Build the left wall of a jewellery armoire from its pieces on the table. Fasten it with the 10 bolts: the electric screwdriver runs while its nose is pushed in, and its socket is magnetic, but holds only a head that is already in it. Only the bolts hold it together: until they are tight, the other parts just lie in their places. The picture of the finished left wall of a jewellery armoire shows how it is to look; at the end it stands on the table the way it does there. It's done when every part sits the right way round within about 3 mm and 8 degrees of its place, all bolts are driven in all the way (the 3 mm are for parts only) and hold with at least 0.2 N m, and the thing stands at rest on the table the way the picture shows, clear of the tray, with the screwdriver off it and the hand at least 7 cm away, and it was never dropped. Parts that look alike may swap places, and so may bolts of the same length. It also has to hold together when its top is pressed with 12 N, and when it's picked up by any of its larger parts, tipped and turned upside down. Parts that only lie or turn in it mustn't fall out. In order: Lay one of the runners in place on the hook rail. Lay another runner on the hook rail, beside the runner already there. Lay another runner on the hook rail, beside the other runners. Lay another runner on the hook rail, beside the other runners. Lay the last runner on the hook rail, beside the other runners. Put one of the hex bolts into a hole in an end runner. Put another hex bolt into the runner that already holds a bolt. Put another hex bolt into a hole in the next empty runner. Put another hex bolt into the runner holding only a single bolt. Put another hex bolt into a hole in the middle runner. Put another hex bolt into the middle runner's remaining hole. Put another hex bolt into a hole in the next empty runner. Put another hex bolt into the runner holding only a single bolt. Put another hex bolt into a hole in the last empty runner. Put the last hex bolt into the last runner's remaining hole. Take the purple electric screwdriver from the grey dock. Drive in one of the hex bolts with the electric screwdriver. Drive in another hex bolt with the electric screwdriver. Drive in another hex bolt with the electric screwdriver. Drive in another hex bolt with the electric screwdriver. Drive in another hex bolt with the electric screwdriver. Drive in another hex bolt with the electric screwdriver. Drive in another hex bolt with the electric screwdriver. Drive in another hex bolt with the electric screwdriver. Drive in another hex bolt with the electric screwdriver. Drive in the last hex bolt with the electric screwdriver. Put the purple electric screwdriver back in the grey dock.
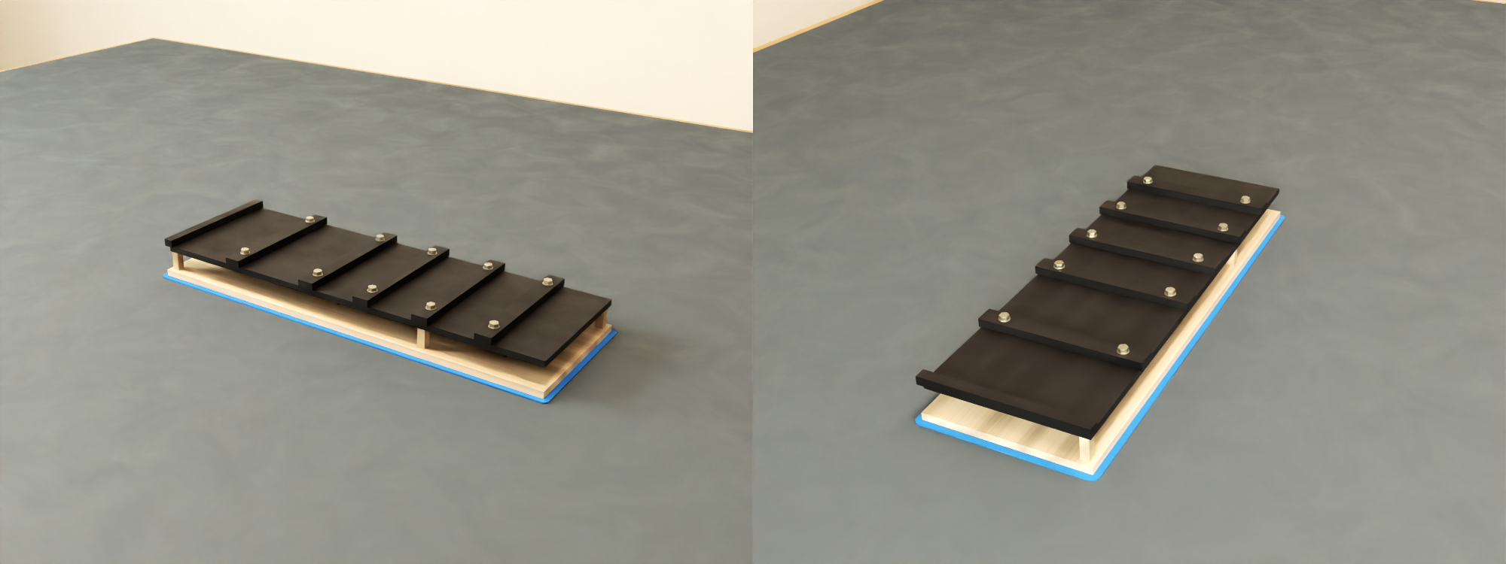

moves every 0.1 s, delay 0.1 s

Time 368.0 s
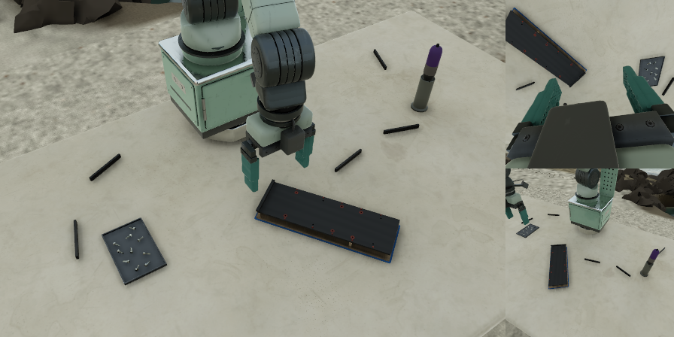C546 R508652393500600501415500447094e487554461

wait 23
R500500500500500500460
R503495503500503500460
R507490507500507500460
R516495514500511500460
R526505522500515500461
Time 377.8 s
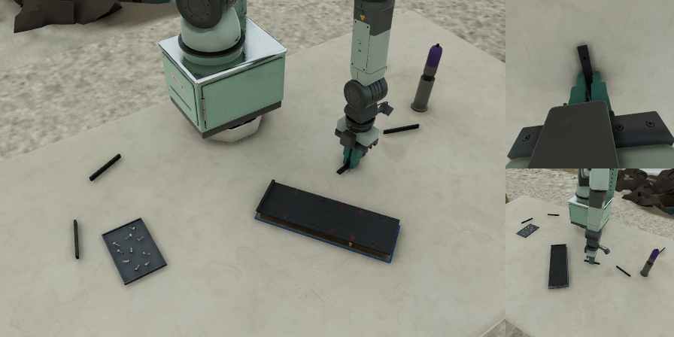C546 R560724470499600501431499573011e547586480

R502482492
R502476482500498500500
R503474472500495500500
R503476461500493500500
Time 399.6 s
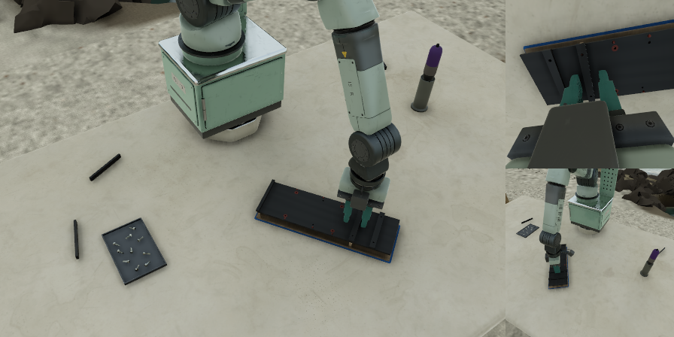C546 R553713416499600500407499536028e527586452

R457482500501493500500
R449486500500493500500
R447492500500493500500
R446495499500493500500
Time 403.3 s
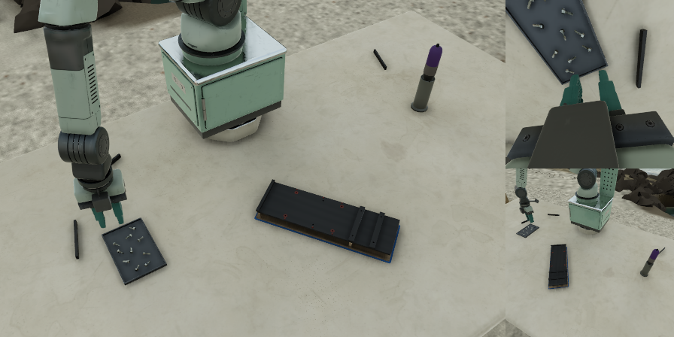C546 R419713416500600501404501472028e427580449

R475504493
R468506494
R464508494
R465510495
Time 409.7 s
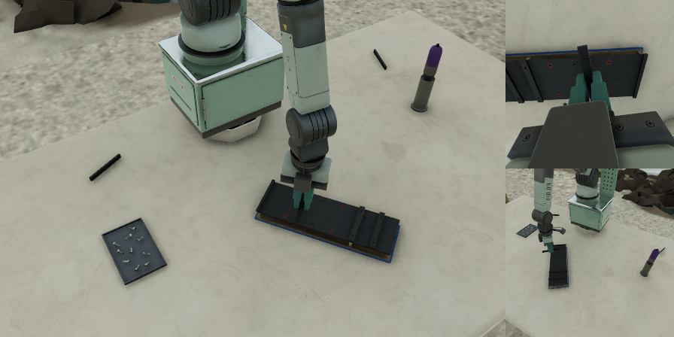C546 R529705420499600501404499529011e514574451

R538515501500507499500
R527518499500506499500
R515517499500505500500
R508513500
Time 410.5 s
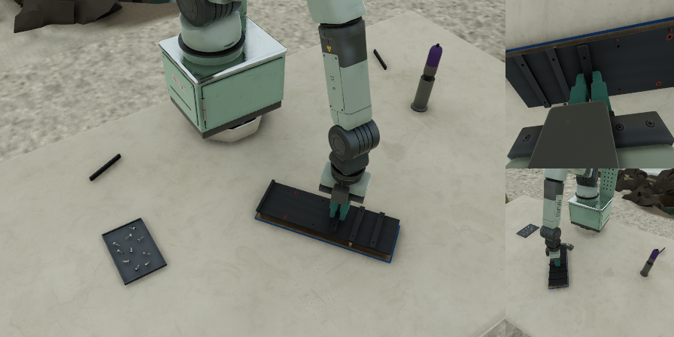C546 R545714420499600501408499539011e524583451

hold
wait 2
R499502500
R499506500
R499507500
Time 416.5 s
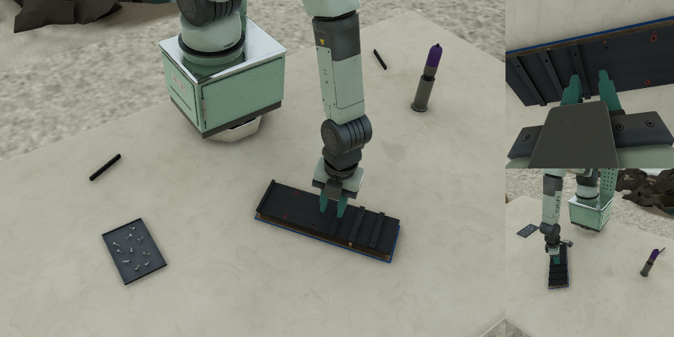C546 R538710422500600500409500541028e520577452

R453488511500502500500
R451492512500502500500
R451494513500502500500
R450496513501502501500
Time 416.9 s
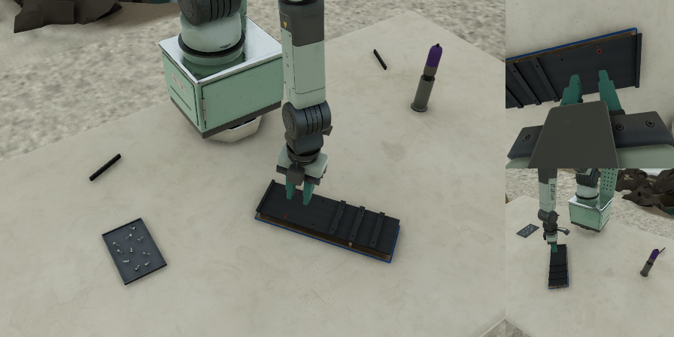C546 R520706427500600500410500543028e510571451

R449496513501502501500
R447496514500502500500
R450498514500502500500
R449499514500502500500
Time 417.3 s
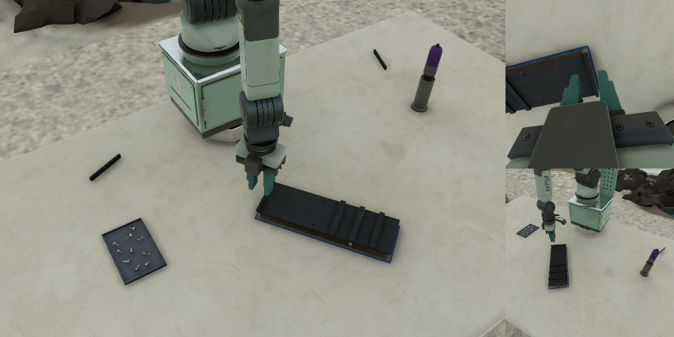C546 R499704432500600500411500546028e496566449

R451501514500502500500
R452502513500502501500
R450501513501502501500
R448502514501502500500
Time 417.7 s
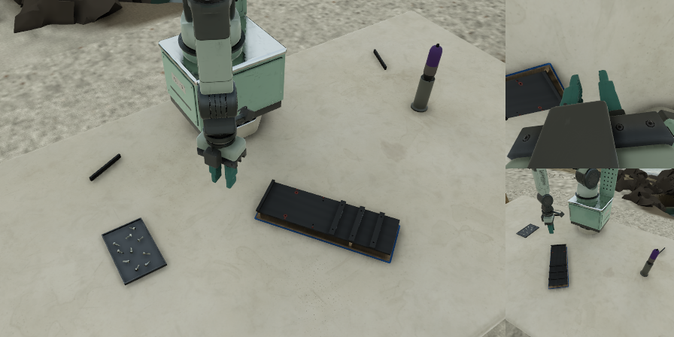C546 R478705438500600500412500548028e479565446

R447503514500502500500
R449504514500502501500
R450504514500502501500
R449504514500502500500
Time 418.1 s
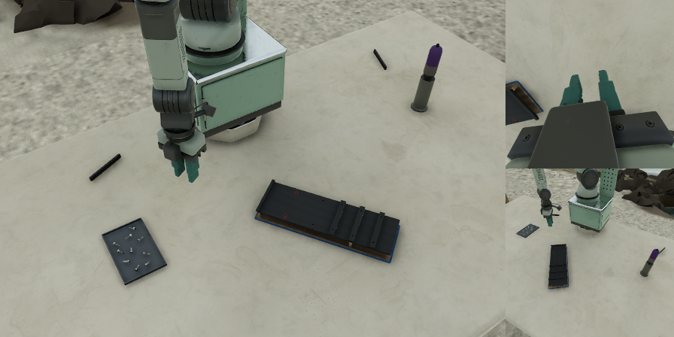C546 R456706444500600501414500551028e460566447

R449504514500503500500
R449506513
R452507510500502500500
R457509508500502500500
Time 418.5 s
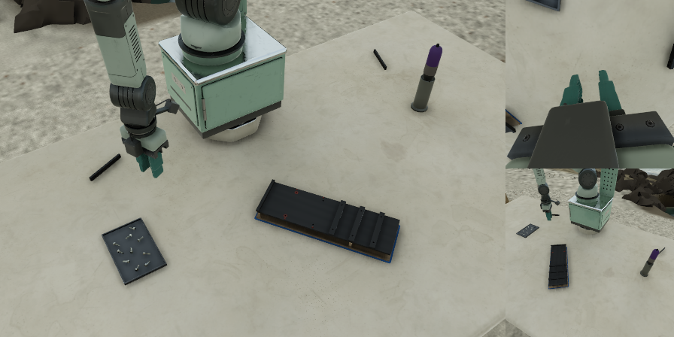C546 R435708449501600501415500553028e440568452

R463510507500502501500
R473509506500502501500
R482508505
R490505503
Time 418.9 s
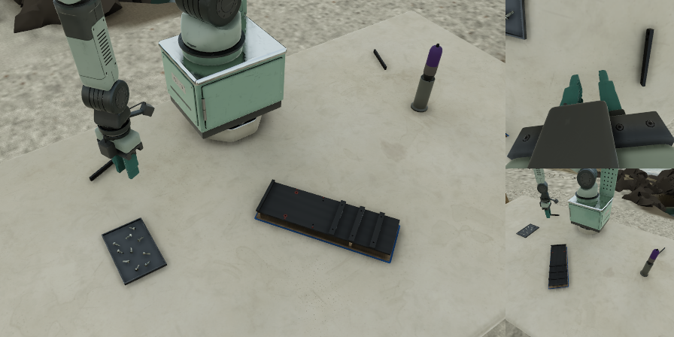C546 R420712452500600500417500556028e425572457

hold
hold
hold
hold
R500500500
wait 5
R497500503
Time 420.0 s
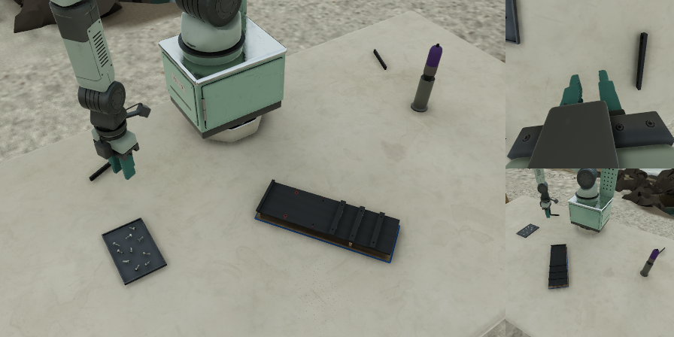C546 R419713453500600500417500556028e425573457

R492501508
R485503514
R479506518500501500500
R476507521
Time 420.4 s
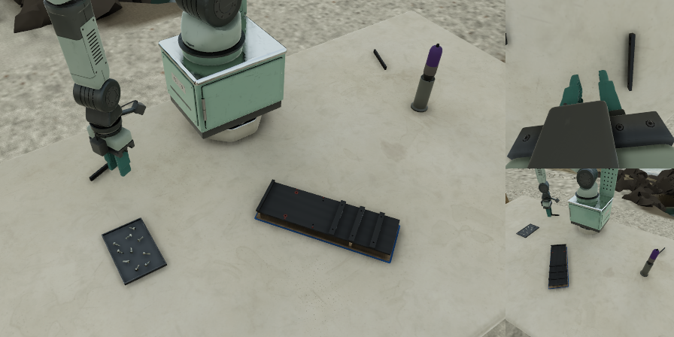C546 R413714458500600500417500556028e419574461

R476508521
R479510518
R484513514
R489514510
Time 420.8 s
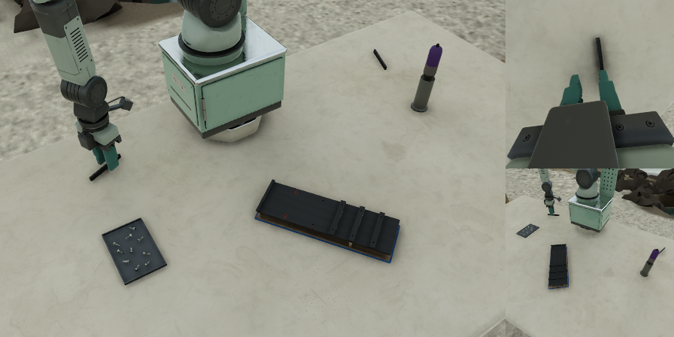C546 R405718465500600500418500557028e412577467

R494511505
R499508501
R501505498
R503503497
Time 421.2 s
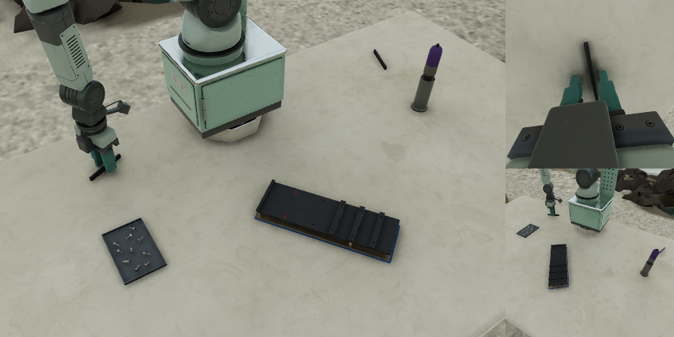C546 R403722467500600500418500557028e408582467

R504500496
R504498497
R504497497
R503499498
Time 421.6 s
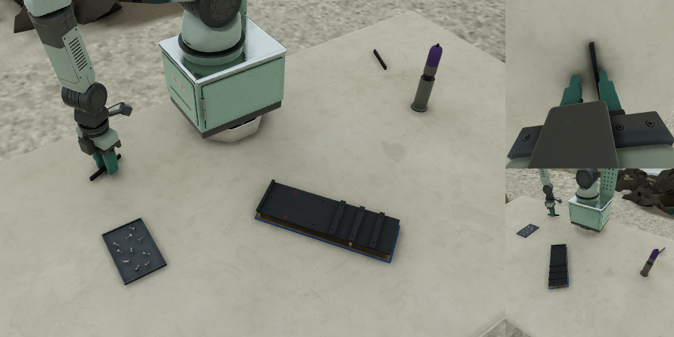C546 R405722465500600500418500557028e409582465

R500502500
R496504502
R496504502
R497503501
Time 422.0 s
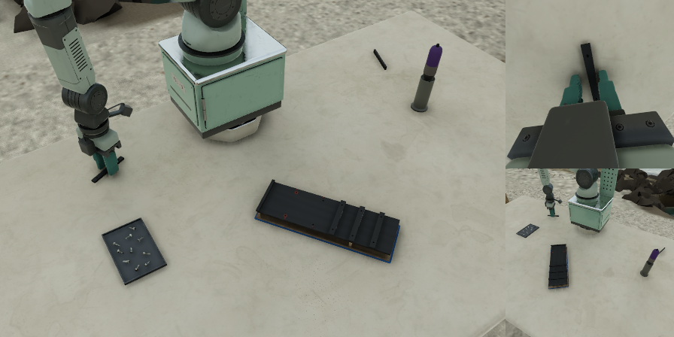C546 R404723465500600500418500557028e409583464

R498503501
R499503501
R500502501
hold
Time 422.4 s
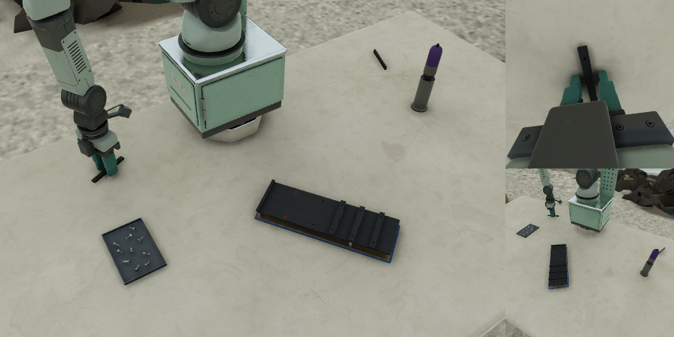C546 R404724466500600500418500557028e408584465

hold
R501500500500500500479
hold
hold
hold
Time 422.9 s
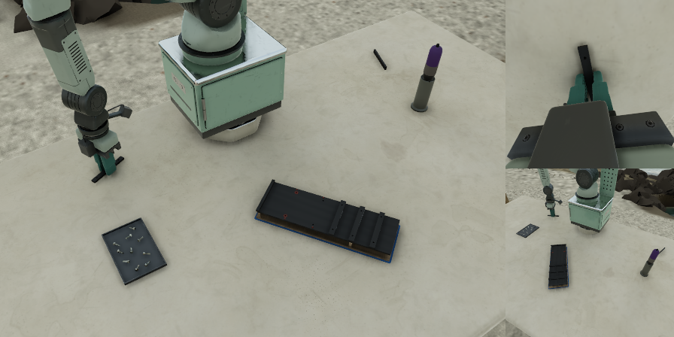C546 R404724466500600500418500557011e408584464

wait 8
R501496499
R504490497
R511484492
R520480484500499500500
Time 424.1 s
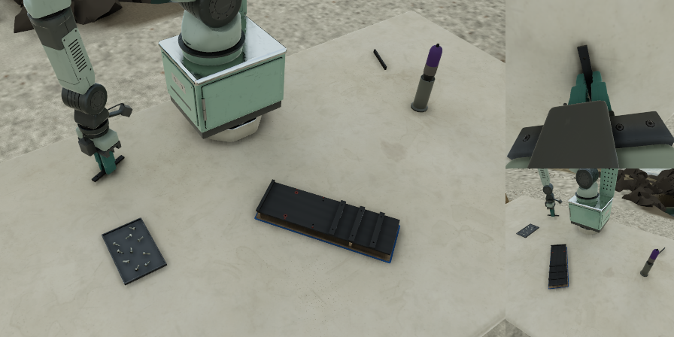C546 R405722465500600500418500557011e409582465

R530479478
R539480474500498500500
R544482472
R544484470501498499500
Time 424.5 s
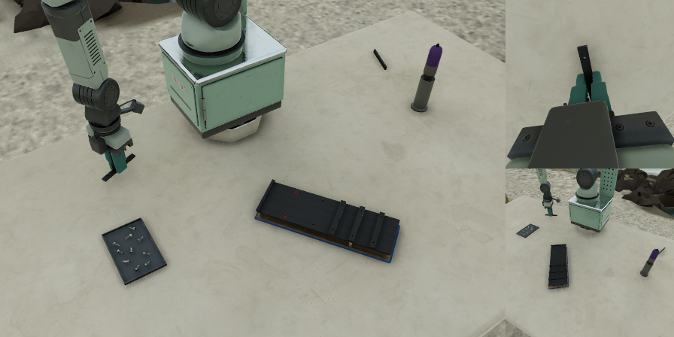C546 R417714457500600500417500555011e422574459

R545487468501498499500
R544488469500497500500
R544490472
R546493474500498499500
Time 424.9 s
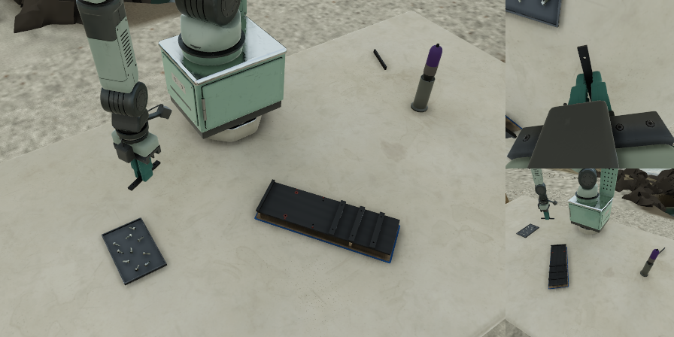C546 R435708444500600501415499553011e440568451

R547496475500498499500
R548497475500498500500
R549497476499498500500
R551496478499498500500
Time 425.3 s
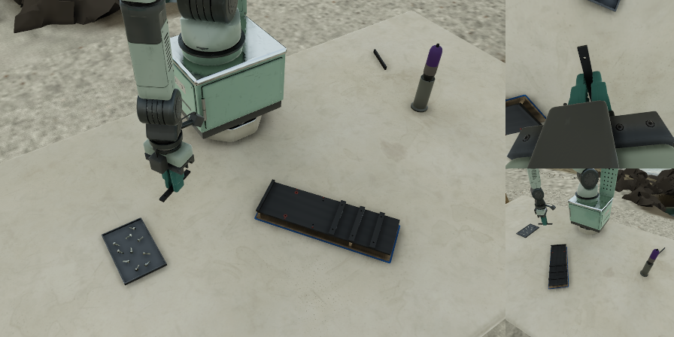C546 R455706433500600501414499550011e458566446

R553496482500498500500
R553495486500498500500
R554496489500498499500e536500502
R553499493500498499500
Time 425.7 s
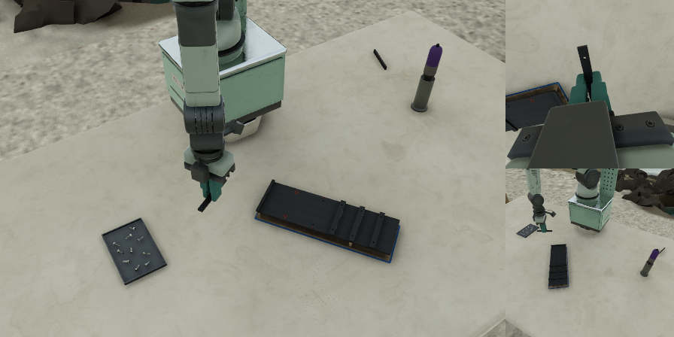C546 R477704425499600501412499548011e477566445

R554501496500498500500
R553501498500497500500
R553502500
R555505501500498499500
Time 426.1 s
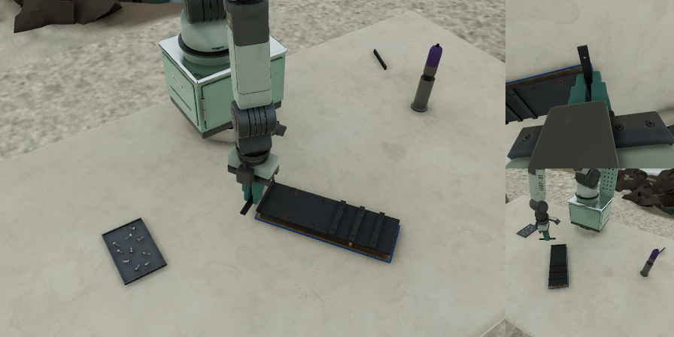C546 R500704423499600501411499545011e493567447

R553508502500498500500
R550510503500498500500
R545513505500498500500
R538517504499498499500
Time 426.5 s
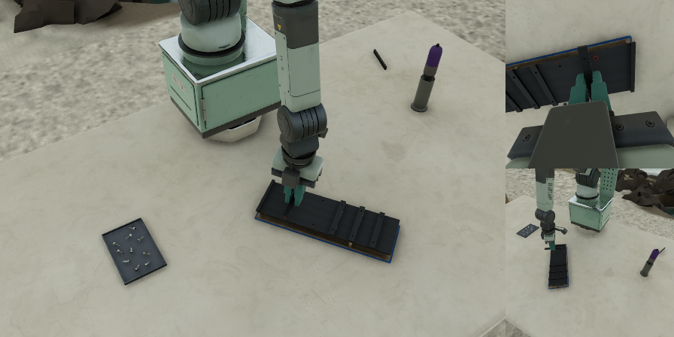C546 R525707424499600501409499542011e513574451

R526519502499498499500
R515518501
R506512500500499500500
hold
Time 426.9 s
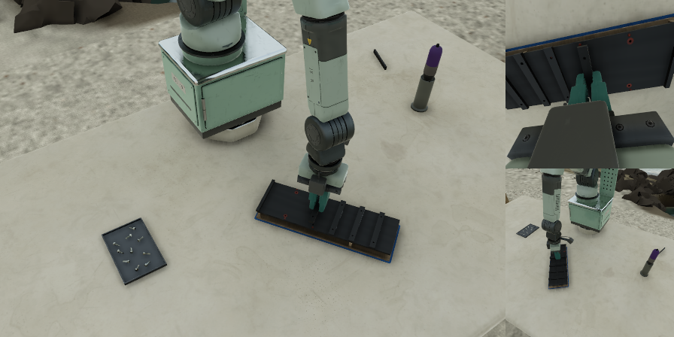C546 R534714425500600500408499540011e519579450

hold
hold
hold
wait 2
R499501498
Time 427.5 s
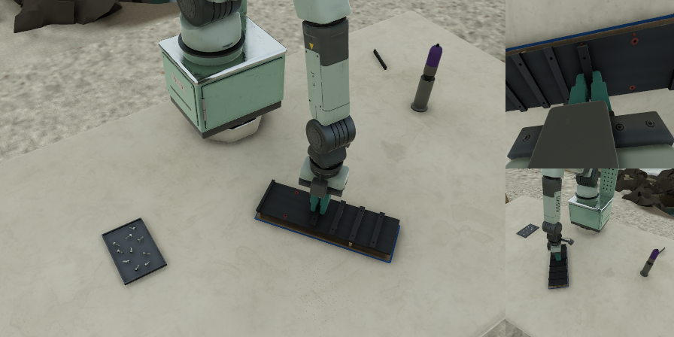C546 R534715425500600500408499539011e519580450

R498502496
R498504497
R499504499
R500504500
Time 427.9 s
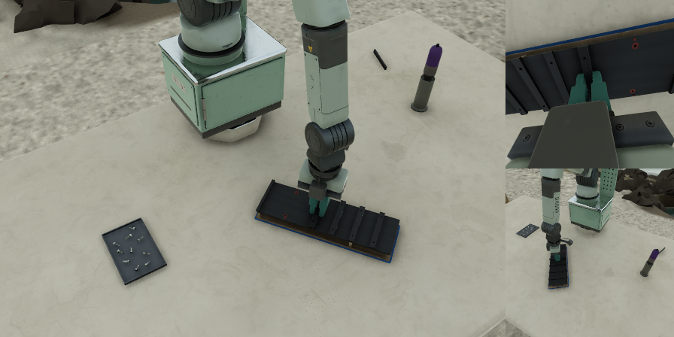C546 R534716424500600500408499539011e519581449

R500503500
R500504500
R500504500
hold
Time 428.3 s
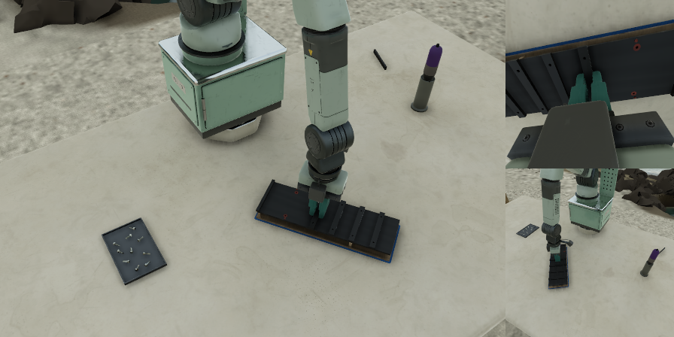C546 R534718424500600501408499539011e519582448

hold
hold
hold
hold
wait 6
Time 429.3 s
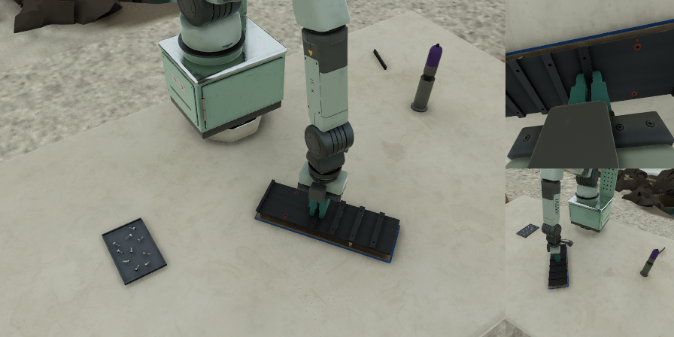C546 R534718424500600500408500539011e519583448

hold
hold
hold
hold
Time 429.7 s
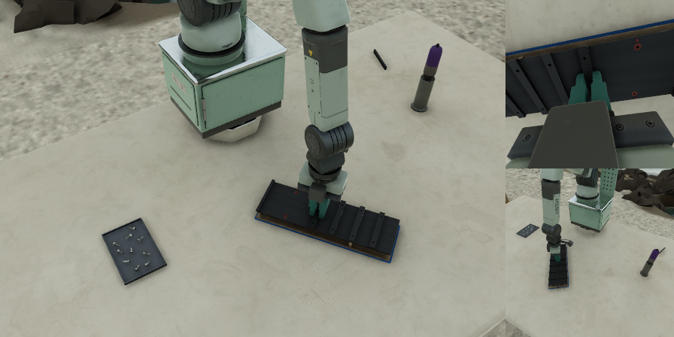C546 R534718424500600500408500539011e519583448

hold
hold
hold
hold
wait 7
